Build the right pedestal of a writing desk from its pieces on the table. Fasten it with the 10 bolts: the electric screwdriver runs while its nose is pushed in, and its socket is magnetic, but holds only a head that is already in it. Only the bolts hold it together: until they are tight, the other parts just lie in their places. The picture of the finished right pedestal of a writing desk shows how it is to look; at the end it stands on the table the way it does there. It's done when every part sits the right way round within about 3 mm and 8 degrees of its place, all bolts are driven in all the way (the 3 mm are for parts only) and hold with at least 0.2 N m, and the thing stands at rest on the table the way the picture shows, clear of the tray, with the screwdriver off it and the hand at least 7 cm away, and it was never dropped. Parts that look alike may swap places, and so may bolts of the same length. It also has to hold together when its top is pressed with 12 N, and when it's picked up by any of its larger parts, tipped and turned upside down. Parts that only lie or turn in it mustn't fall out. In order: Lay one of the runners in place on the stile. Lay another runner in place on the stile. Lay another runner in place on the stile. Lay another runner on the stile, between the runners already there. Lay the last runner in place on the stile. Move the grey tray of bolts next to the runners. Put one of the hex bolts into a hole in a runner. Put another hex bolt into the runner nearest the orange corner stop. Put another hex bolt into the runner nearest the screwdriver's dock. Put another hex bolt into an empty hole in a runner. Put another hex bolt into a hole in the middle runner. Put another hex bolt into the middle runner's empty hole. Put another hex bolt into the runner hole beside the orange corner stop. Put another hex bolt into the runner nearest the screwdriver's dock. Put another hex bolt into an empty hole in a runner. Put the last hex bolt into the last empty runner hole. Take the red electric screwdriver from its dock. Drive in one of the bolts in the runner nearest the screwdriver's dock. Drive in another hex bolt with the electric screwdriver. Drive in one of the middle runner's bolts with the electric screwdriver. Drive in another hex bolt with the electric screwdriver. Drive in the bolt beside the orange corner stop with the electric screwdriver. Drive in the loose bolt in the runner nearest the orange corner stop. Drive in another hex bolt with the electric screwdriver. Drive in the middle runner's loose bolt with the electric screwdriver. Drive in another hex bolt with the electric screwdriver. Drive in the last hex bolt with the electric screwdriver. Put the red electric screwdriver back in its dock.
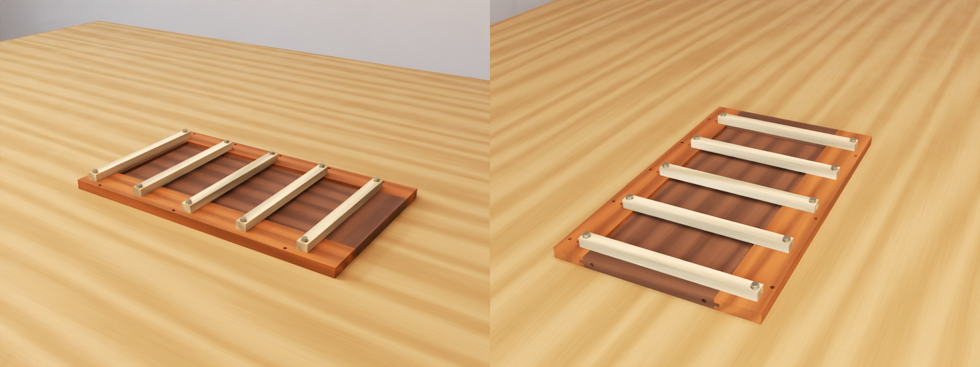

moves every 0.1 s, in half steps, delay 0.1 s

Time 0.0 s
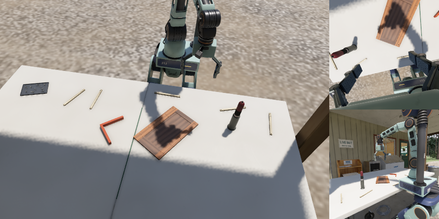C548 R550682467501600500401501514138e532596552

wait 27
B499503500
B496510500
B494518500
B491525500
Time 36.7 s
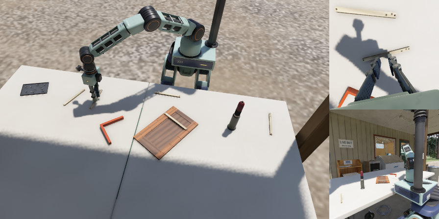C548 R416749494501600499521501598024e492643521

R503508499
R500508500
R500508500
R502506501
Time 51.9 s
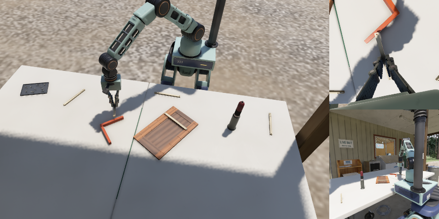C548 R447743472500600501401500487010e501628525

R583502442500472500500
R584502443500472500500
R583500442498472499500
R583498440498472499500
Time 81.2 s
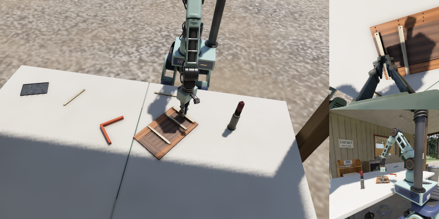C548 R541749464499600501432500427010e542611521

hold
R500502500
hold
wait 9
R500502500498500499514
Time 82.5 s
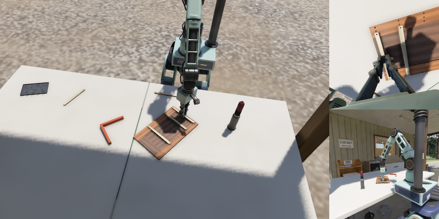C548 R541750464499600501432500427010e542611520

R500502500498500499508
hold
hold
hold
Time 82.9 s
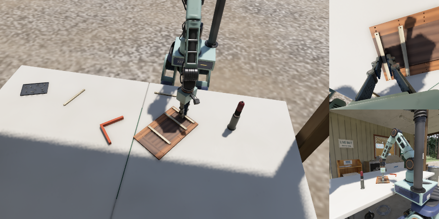C548 R541750464500600500432500427018e542611520

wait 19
R500498500
R500494500
R500488500
R500480500
R500472500
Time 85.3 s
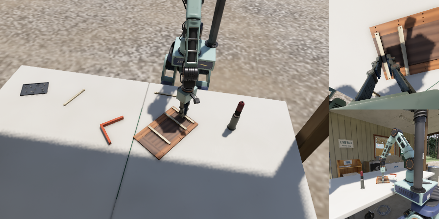C548 R541749464500600500432500426018e542611521

R500466500
R501468498
R500478500
R500488500
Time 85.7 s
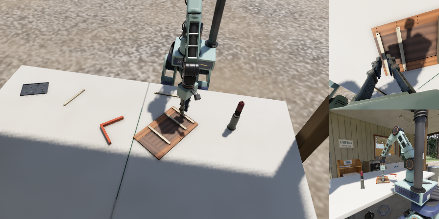C548 R541742464500600500432500426018e543608525

hold
hold
hold
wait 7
B500498500
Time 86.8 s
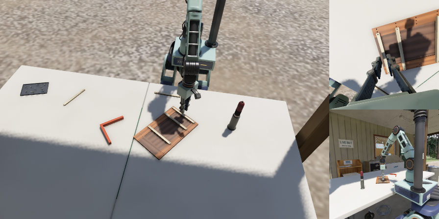C548 R541741464500600500432500426018e543607526

B500495500
B500491500
B500487500
B500484500
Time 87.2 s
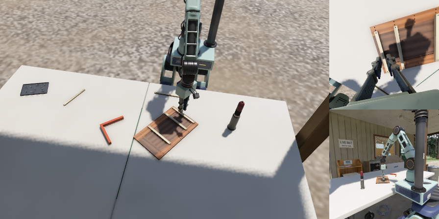C548 R538741464500600500432500426018e541607527

B500481500
B500478500
B500475500
B500472499
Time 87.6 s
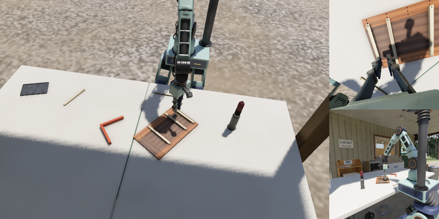C548 R530741466500600500432500426018e533607528

B500469499
B500468500
B500466500
B500464500
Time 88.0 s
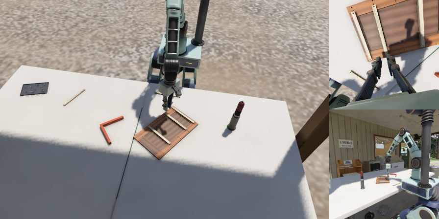C548 R516741468500600500432500427018e520607530

B500462500
B500461500
B500461499
B500461499
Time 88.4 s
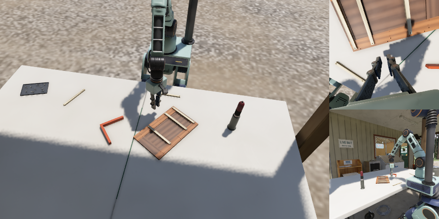C548 R500741471500600500432500427018e504607533

B500461500
B500462500
B500462500
B500463500
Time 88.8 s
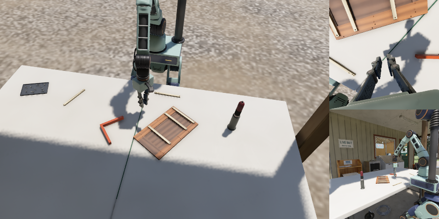C548 R483741473500600500432500427018e487607535

B500465500
B500467499
B500469499
B500471500
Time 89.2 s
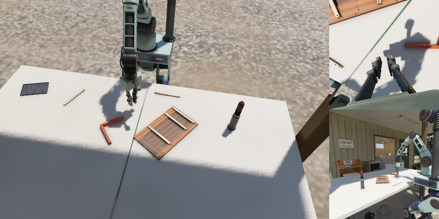C548 R468741476500600500432500427018e472607538

B500473500
B500476500
B500480500
B500483500
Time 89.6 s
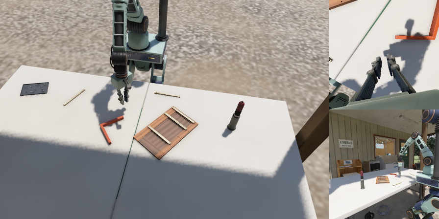C548 R457741477500600500432500427018e460607540

B500486500
B500490500
B500494500
hold
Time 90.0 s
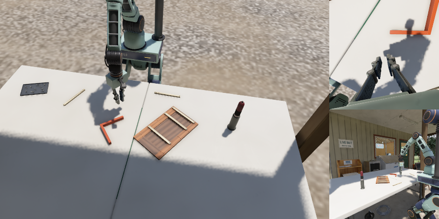C548 R452741478500600500432500427018e454607541

hold
hold
hold
hold
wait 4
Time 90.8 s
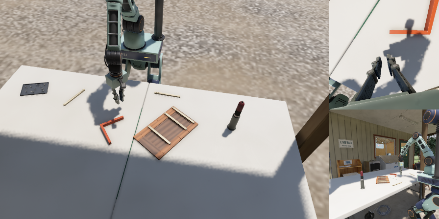C548 R452741478500600500432500427018e454607541

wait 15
R504500501500502500506
R513500505500506500500
R529500513500512500500
R550500521500518500500
R568500529500526500500
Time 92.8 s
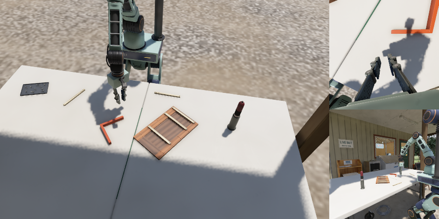C548 R455741480500600500428500430024e455607541

R581502534500532500500
R586502538500536500500
R590502539501536498500
R591502537501536498500
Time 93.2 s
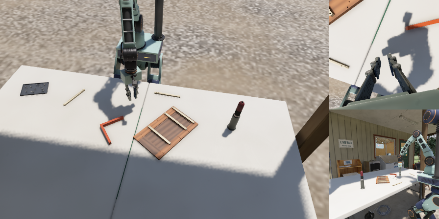C548 R471741487499600500414500448024e464604545

R590504539501536498500
R590506539501536498500
R590502539501536498500
R587502540501536498500
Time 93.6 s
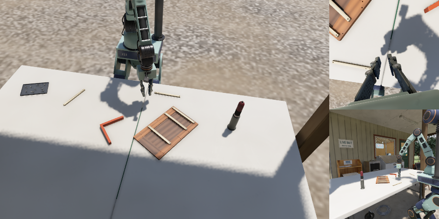C548 R490742496500600500404500473024e473603548

R586506538501538498500
R582510536501536498500
R578512532500532500500
R567512526500528500500
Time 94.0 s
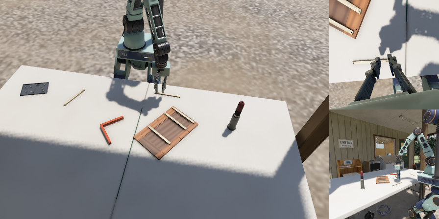C548 R509743505501600500400501500024e482603551

R549518517501520498500
R529520509501512498500
R513516505
R504510501
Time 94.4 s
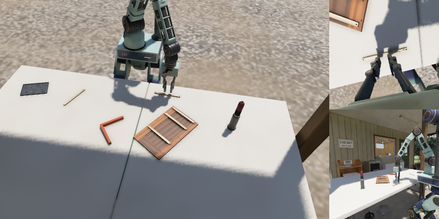C548 R520747509500600500401500516024e490605550

hold
hold
R500500500
hold
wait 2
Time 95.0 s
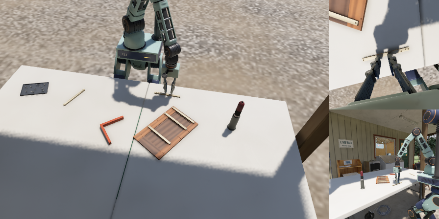C548 R520748509501600500401501516024e490606549

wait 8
R500502500
R499506502
R499508504
R498510506
R500508504
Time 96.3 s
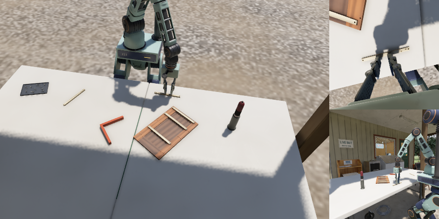C548 R520749510501600500401501516024e491606548

R501508503
R500506500
R499506502
R499506504
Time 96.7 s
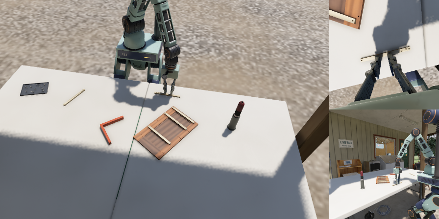C548 R520751510501600500401501516024e492607548

R500504506
R501504509
R502504511
R502506511
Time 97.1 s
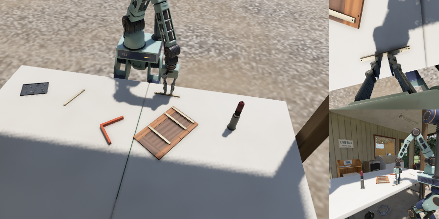C548 R520751511501600499401501516024e492607548

R501508509
R502508507
R502506507
R502502507
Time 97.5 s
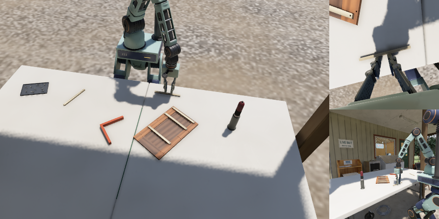C548 R520752513500600500401500516024e492606549

R501496509
R502496507
hold
hold
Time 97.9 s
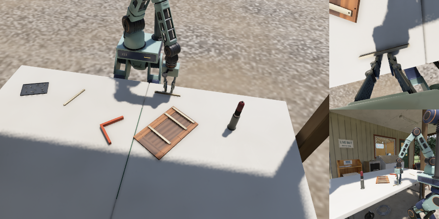C548 R521751514501600500401501516024e492606549

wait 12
R500498500
R500494500
R499492497
R498490493
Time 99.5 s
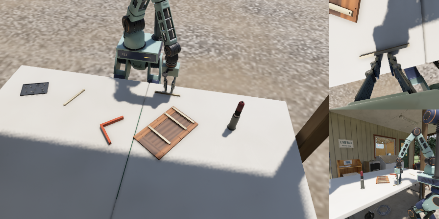C548 R521750514501600500401501516024e492606550

R498492489
R499496487
R497500490
R500504496
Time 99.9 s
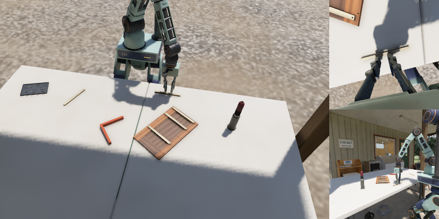C548 R520749512501600500401501516024e491606550

R501508498
R501508498
R499504502
R502502507
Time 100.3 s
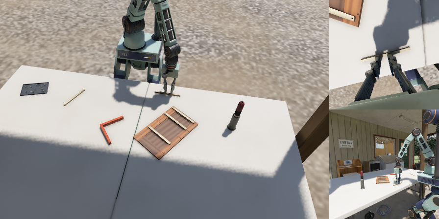C548 R520750512501600500401501516024e491606549

R502502511
R501504513
R502506511
R500506511
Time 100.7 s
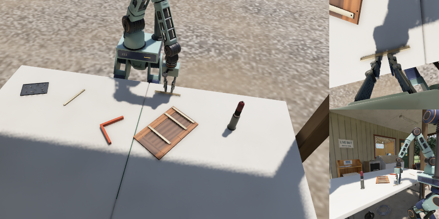C548 R521750514501600500401501516024e492606550

R500504511
R500500511
R503498510
hold
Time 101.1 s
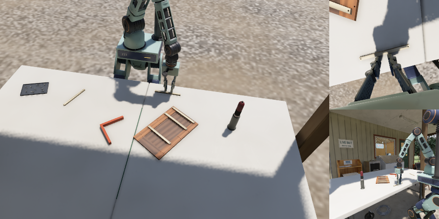C548 R521751516501600500401501516024e492606551

hold
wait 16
R500498500500496500500
R500494500500490500500
R499492497500474500500
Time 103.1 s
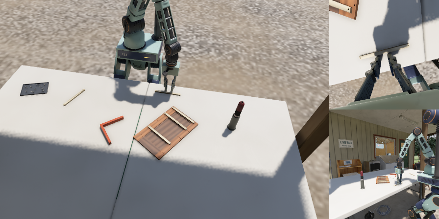C548 R521750516501600500401501515024e492605551

R498494495500456500500
R497498492500440500500
R497500492500432500500
R497500492500426500500
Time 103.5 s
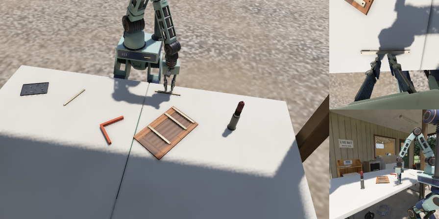C548 R521749515501600500401501485024e489605550

R497500492500426500500
R497500492500426500500
R497500492500426500500
R497500490500426500500
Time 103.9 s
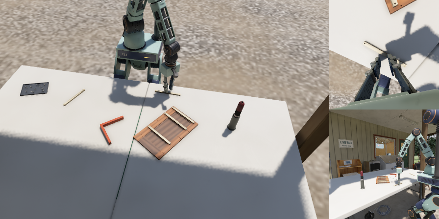C548 R521749513500600500424500435024e485606547

R497502490500428500500
R498504493500434500500
R498506493500446500500
R498510495500466500500
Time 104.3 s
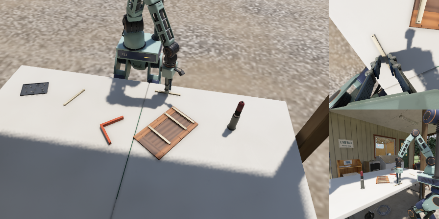C548 R521750511500600500468500405024e482607543

R498514499500484500500
R499514502500494500500
R500510500
hold
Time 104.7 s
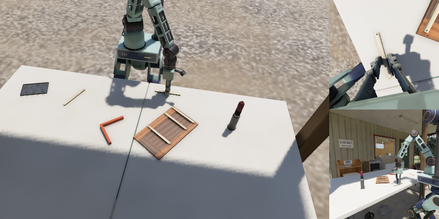C548 R521752511500600500484500401024e482608540

hold
hold
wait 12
R500500500500500500476
hold
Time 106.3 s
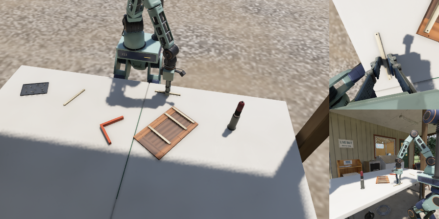C548 R521753511500600500484500401024e482609540

hold
hold
hold
hold
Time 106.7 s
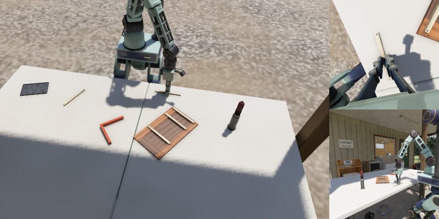C548 R521753511500600500484500401010e482609540

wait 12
R500498500
R502494501
R502488501
R500476500
R498468495500502500500
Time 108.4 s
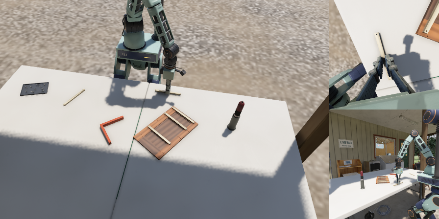C548 R521751511500600500484500401010e481608540

R499466480502506501500
R499470459502510501500
R499482437500514500500
R496492421500518500500
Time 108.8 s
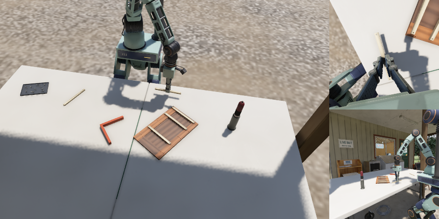C548 R521744504500600501479501402010e478606543

R497496409500522500500
R496498404500524500500
R497500402498524499500
R496502404498524499500
